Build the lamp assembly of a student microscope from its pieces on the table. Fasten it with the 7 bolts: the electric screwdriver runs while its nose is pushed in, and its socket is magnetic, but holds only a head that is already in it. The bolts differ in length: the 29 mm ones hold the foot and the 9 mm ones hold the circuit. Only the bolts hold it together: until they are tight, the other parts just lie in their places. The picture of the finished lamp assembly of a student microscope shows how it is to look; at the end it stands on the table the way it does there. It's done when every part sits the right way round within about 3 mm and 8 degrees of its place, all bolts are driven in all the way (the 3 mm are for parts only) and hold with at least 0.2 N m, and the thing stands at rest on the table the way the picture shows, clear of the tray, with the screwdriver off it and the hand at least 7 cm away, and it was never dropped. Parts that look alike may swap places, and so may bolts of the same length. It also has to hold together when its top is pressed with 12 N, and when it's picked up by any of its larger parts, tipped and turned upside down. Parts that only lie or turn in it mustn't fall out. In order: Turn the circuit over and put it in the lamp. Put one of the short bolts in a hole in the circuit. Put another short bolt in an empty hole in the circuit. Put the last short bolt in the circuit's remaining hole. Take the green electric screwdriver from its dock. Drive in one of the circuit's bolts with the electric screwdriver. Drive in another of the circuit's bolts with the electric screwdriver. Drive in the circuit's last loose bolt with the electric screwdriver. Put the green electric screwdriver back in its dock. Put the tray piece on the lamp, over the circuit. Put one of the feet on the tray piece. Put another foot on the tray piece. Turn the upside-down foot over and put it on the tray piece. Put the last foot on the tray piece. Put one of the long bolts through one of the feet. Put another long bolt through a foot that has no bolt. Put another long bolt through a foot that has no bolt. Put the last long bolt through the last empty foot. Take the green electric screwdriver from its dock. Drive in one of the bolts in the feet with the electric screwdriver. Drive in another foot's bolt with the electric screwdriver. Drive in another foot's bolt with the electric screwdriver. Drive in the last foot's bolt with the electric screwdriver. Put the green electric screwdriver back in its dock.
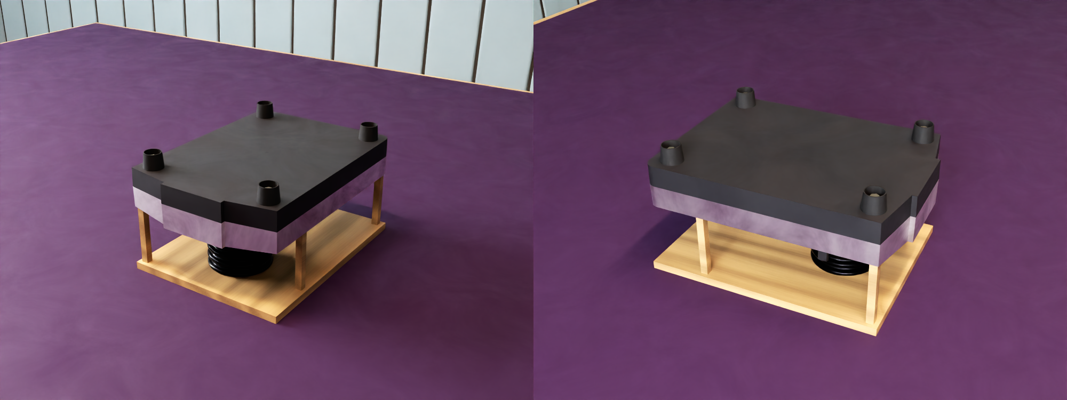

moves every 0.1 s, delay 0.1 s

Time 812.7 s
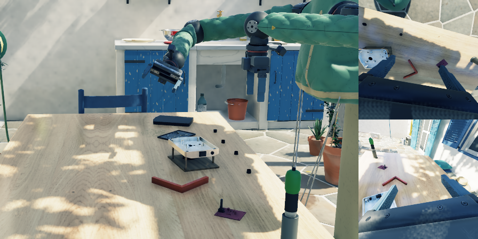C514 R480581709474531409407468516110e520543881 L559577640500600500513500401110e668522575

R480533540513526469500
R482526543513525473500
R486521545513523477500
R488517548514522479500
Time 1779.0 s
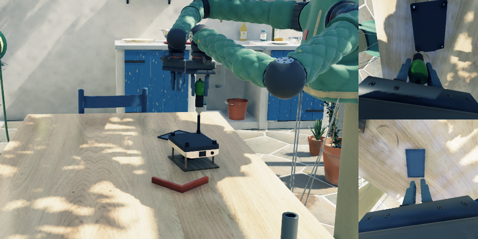C514 R497600787500600499409500543013e531513905 L519592718500600499400500497036e578556608

hold
hold
hold
hold
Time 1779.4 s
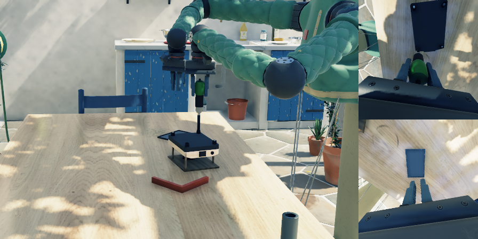C514 R497600787500600499409500543013e531513905 L519592718500600499400500497036e578556609

L502504500
hold
hold
hold
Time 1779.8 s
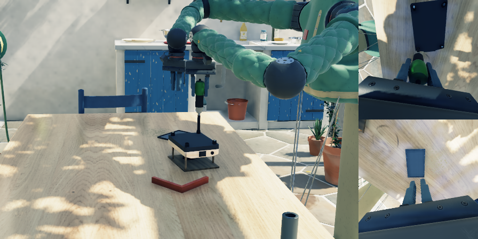C514 R497600787500600499409500543013e531513905 L519592718500600499400500497036e578556608

hold
hold
hold
hold
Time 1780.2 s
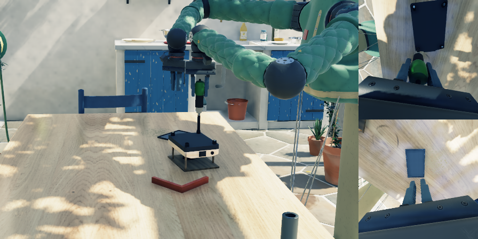C514 R497600787500600499409500543013e531513905 L519592718500600499400500497036e578556608

L501504500
hold
hold
hold
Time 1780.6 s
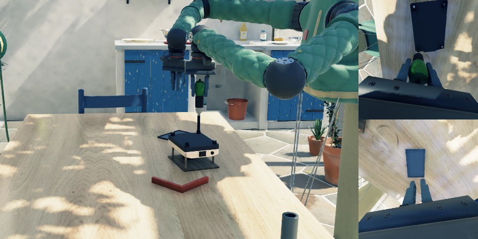C514 R497600787500600499409500543013e531513905 L519592718500600499400500497036e578556608

hold
hold
hold
hold
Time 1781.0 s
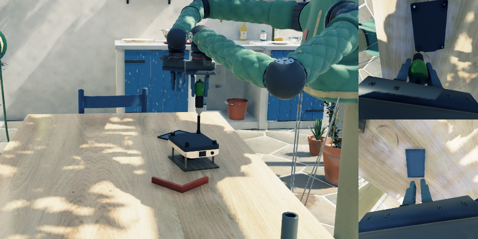C514 R497600787500600499409500543013e531513905 L519592718500600499400500496036e578556608

L502504500
hold
hold
hold
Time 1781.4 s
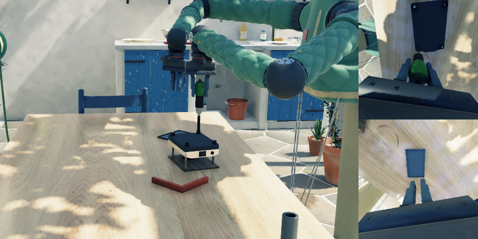C514 R497600787500600499409500543013e531513905 L519592718500600499400500495036e578556608

hold
hold
hold
hold
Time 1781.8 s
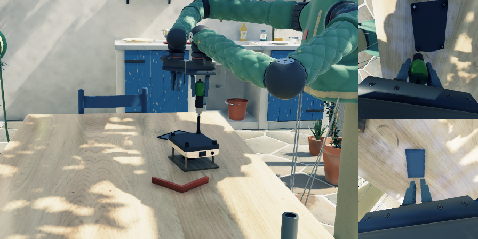C514 R497600787500600499410500543013e531513905 L519592718500600499400500496036e578556608

hold
hold
hold
Le507567522
hold
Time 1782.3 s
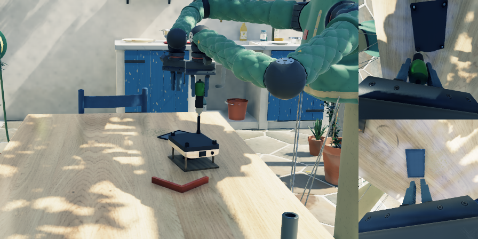C514 R497600787500600499409500543013e531513905 L519592718500600499400500497036e578556608

hold
L501504499
L501503500e501500499
L502502500e499494497
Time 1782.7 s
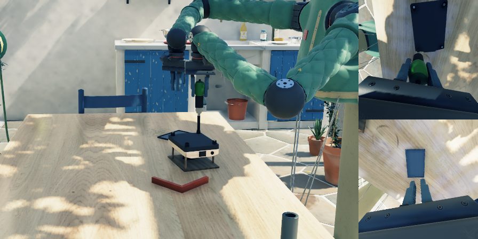C514 R497600787500600499409500543013e531513905 L519592718500600498400500497036e579572614

L501500500e498490496
L501497500e497489497
L501496500e497488497
L502495501e497488497
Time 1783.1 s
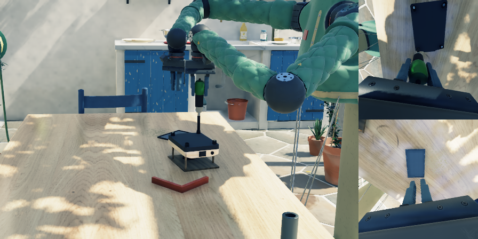C514 R497600787500600499409500543013e531513905 L519591717500600499400500497036e579567612

L502494501e497488498
Le497488498
L501495500
hold
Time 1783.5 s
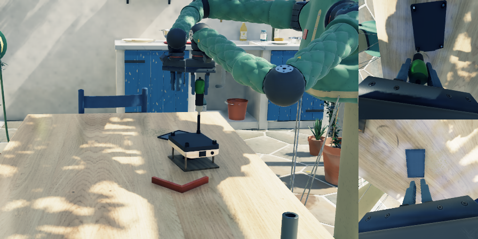C514 R497600787500600499409500543013e531513905 L519590718500600499400500497036e578561610

L501497500
hold
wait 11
L501496500e497496500
L501494500e496491499
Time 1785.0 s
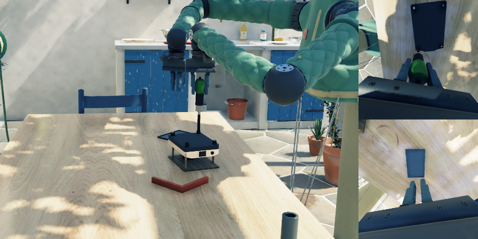C514 R497600787500600499409500543013e531513905 L519590718500600499400500497036e578561610

L500490500e495484498
L499486500e495482498
L493485497
L486488494
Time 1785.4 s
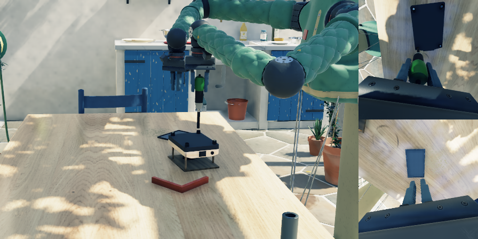C514 R497600787500600499409500543013e531513905 L519587717500600499400500497036e577554609

L476493490
L467499486
L465503485
L466503485
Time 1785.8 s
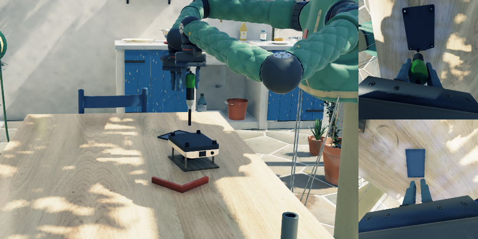C514 R497600787500600499410500543013e531513905 L508585713500600499400500497036e575552610

L474502488
L483500492
L492499496
L498498499
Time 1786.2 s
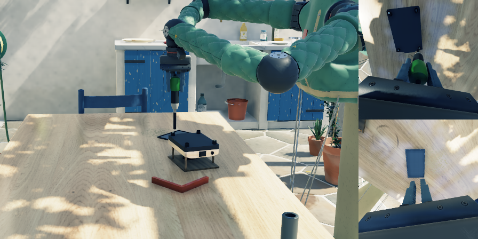C514 R497600787500600499409500543013e531513905 L496587708500600499400500497036e573552611

hold
hold
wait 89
L501500501
L501503501
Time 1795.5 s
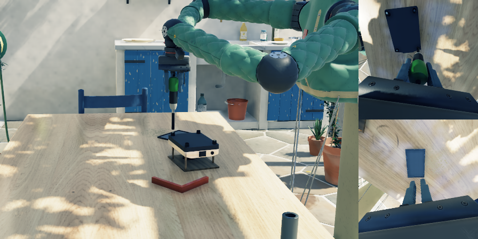C514 R497600787500600499409500543013e531513905 L495587708500600499400500497036e573552611

L501504500
L501504500
L502504500
L502504500
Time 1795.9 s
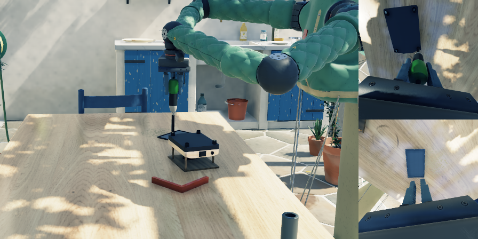C514 R497600787500600499409500543013e531513905 L495589708500600499400500497036e573553611

L501504500500500501500
hold
L501503501
L501503501
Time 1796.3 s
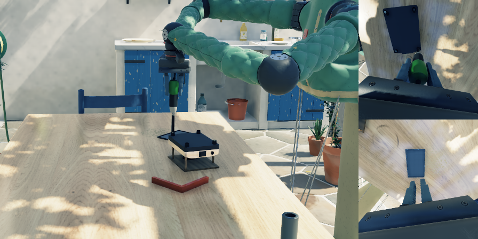C514 R497600787500600499409500543013e531513905 L495590708499600498400499497036e573553611

L501503500
hold
L501503500
hold
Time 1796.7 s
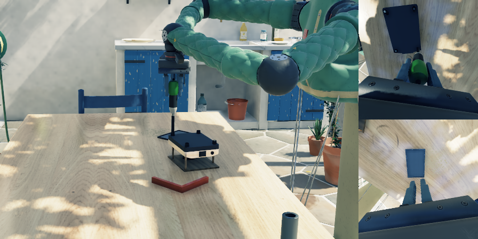C514 R497600787500600499409500543013e531513905 L495590708500600499400500497036e573554612

L501503500
hold
L502503500
hold
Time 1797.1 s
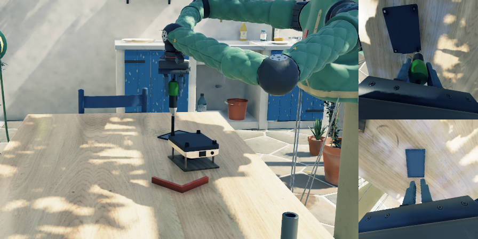C514 R497600787500600499409500543013e531513905 L495591708500600499400500497036e573554612

L501503500
L501503500
hold
L501504500
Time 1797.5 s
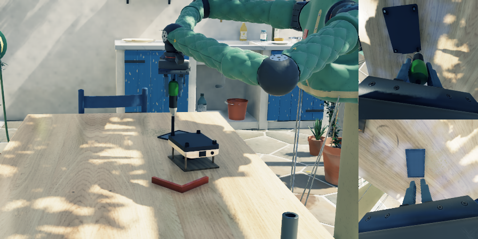C514 R497600787500600499409500543013e531513905 L495591708500600499400500497036e573554612

hold
hold
L502503500
hold
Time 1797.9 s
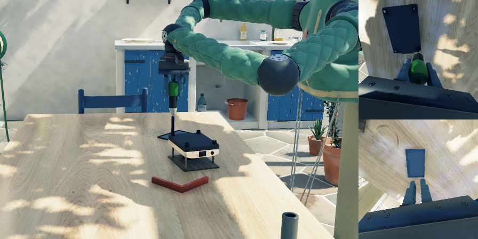C514 R497600787500600499409500543013e531513905 L495591708500600499400500497036e573554612

L501503500
hold
hold
L502504500
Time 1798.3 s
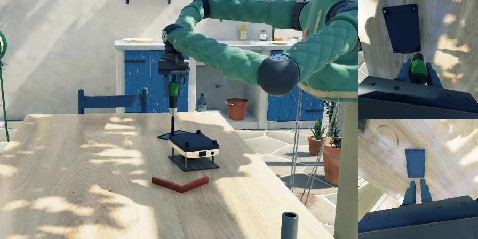C514 R497600787500600499409500543013e531513905 L495591708500600499400500497036e573554612

hold
hold
L501503500
hold
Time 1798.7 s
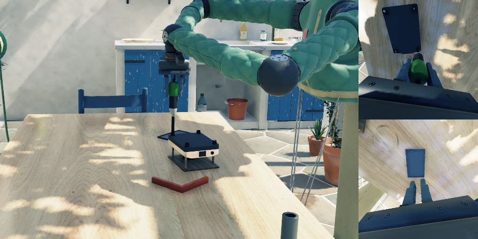C514 R497600787500600499409500543013e531513905 L495591708499600498400499497036e574554612

hold
hold
L501503500
hold
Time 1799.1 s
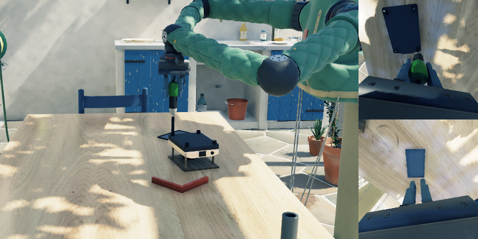C514 R497600787500600499409500543013e531513905 L495591708500600498400500497036e573554612

L502504500
hold
L501503500
L501503500
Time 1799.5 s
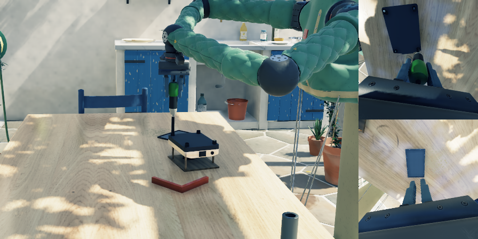C514 R497600787500600499409500543013e531513905 L495592708499600498400499497036e574554612

hold
hold
L501504500
hold
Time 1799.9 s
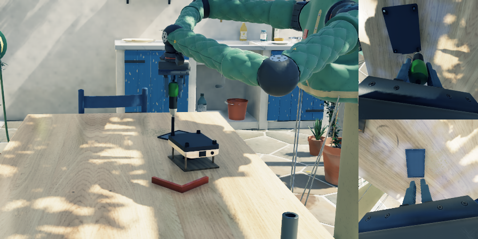C514 R497600787500600499409500543013e531513905 L495592708500600498400500497036e573554612

hold
L502503500
hold
L501503500
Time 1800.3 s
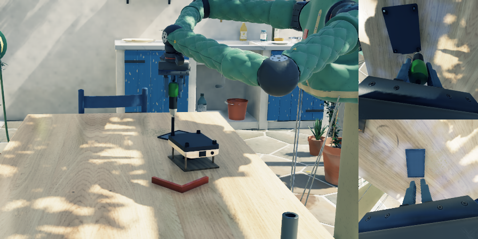C514 R497600787500600499409500543013e531513905 L495592708500600498400500497036e573555612

hold
L501504500
hold
L502503500
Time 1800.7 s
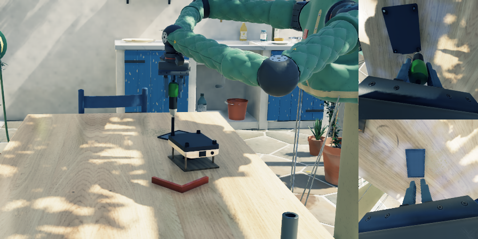C514 R497600787500600499409500543013e531513905 L495592708500600498400500497036e573555612

hold
L501503500
hold
L501504500
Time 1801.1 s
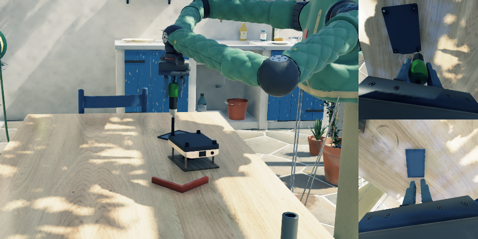C514 R497600787500600499410500543013e531513905 L495592708500600499400500497036e574555612

hold
L502503500
hold
L501503500
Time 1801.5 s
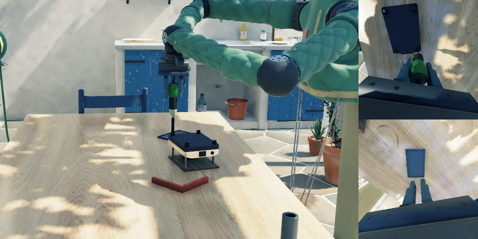C514 R497600787500600499409500543013e531513905 L495592708500600498400500497036e574555612

L501504500
hold
hold
L501503500
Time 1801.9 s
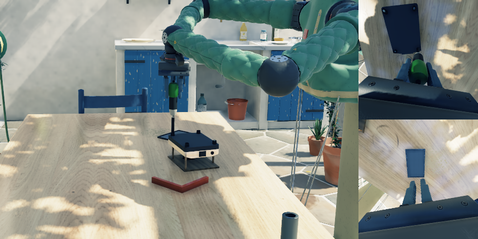C514 R497600787500600499409500543013e531513905 L495592708500600498400500496036e574555612

hold
hold
hold
hold
